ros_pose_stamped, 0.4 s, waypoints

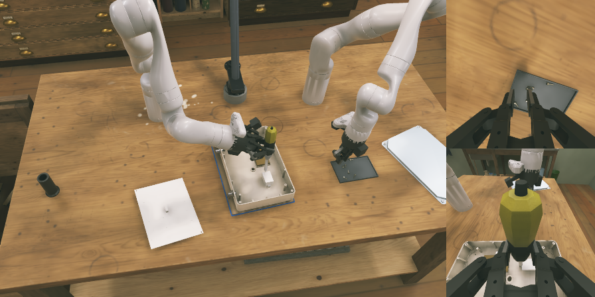R 430 27 186, -7 85 -52, 100 8 1, 32. L 431 318 69, -6 -3 -100, -37 93 -1, 22. Camera 1148 -213 1131, -61 8 -79, 14 99 0
right_pose: {position: {x: 0.4304, y: 0.0267, z: 0.1859}, orientation: {x: -0.588, y: -0.642, z: -0.334, w: 0.360}}
right_gripper: {position: 0.0323}
left_pose: {position: {x: 0.4314, y: 0.3183, z: 0.0692}, orientation: {x: 0.189, y: -0.981, z: 0.010, w: 0.034}}
left_gripper: {position: 0.0216}

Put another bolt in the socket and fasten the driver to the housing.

right_pose: {position: {x: 0.4302, y: 0.0265, z: 0.1870}, orientation: {x: -0.588, y: -0.642, z: -0.335, w: 0.360}}
right_gripper: {position: 0.0240}
left_pose: {position: {x: 0.4348, y: 0.3362, z: 0.0667}, orientation: {x: 0.031, y: -0.994, z: -0.001, w: -0.108}}
